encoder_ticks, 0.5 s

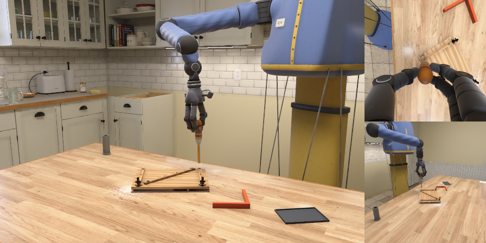R joints 80 27 -101 103 -72 -9 140, 680 -31 222, -3 10 -99, 91 41 1, 18, tips 0 -25 175, 15 19 177, -15 13 176. Torso joints 931. Base. Camera 1497 1141 523, -52 -83 -19, -85 53 0
2960,2361,901,3224,1227,1943,3639,18,0,-25,175,15,19,177,-15,13,176,931,0,0,2048

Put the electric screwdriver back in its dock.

2973,2416,903,3210,1228,1967,3574,3,0,-5,167,15,-6,166,-15,7,173,937,0,0,2048
